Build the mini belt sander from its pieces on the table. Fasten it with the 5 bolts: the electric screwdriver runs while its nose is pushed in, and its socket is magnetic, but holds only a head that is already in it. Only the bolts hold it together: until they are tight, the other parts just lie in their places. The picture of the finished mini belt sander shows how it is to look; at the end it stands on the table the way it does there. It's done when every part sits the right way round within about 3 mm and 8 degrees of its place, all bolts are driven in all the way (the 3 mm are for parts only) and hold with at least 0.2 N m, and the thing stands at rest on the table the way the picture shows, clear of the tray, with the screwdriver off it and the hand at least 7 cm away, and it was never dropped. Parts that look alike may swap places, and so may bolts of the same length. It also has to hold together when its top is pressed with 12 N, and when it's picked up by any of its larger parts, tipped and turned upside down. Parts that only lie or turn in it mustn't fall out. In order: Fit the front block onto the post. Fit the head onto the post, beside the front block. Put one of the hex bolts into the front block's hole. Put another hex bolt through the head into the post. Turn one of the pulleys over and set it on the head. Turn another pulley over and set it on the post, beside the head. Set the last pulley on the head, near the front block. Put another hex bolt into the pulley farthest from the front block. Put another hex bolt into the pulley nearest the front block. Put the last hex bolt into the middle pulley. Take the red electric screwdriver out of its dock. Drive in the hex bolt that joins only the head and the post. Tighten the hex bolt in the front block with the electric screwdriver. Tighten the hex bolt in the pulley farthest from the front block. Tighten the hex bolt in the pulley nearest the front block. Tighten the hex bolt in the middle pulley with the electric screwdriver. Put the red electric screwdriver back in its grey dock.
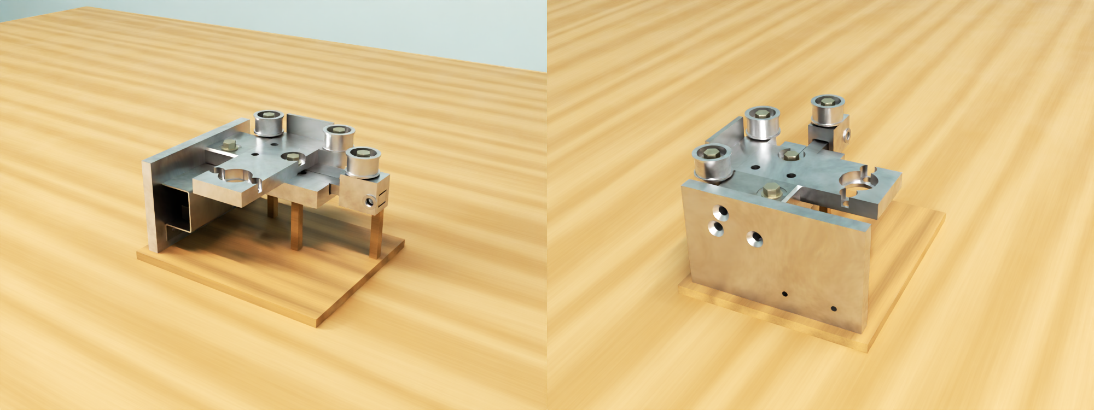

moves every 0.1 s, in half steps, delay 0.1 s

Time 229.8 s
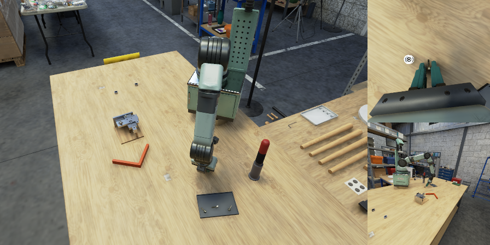C541 R525707409519588543592500460016e521585422

R500496502534504484500
R500498502536502484500
R500500502536502484500
R500500502534504484500
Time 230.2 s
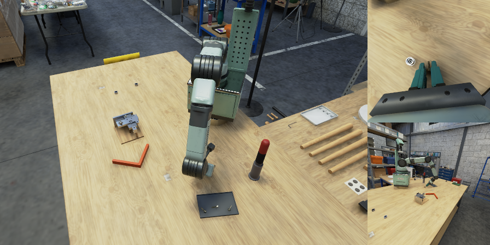C541 R526706409529572563591500458016e517600420

R500498502530504487500
R502500502528502487500
R502500502522502488500
R500502502515502491500
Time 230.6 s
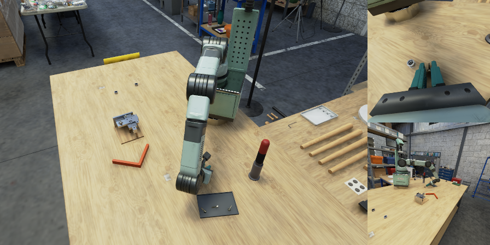C541 R526706410537554576590500456016e515615419

R500502502510500496500
R500502502506500497500
R500500500
hold
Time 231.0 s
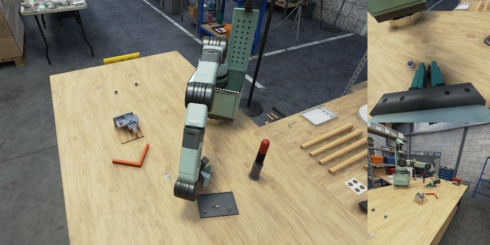C541 R526706410539548579590500456016e514619419

hold
hold
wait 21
R500500500502500500500
hold
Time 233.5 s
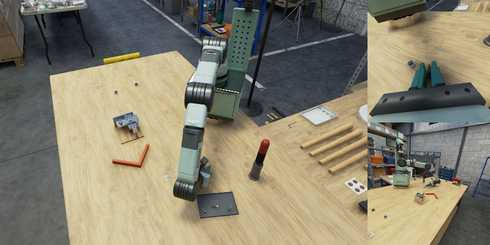C541 R526706410539547579590500455016e514619419

R500502500502500500484
hold
hold
hold
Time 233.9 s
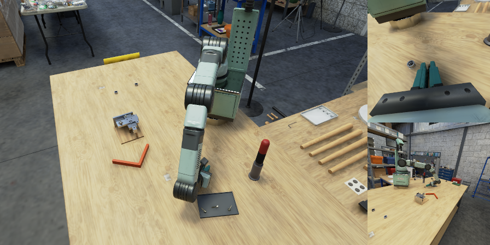C541 R526706410540547579590500455011e514620419

hold
hold
hold
hold
hold
Re492496501
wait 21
R500500500
R502488500
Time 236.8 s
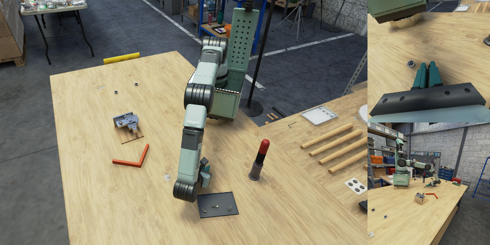C541 R526706410539547579590500455011e514620419

R502470500
R492450503496502503500
R479438508493502505500
R454434516483504509500
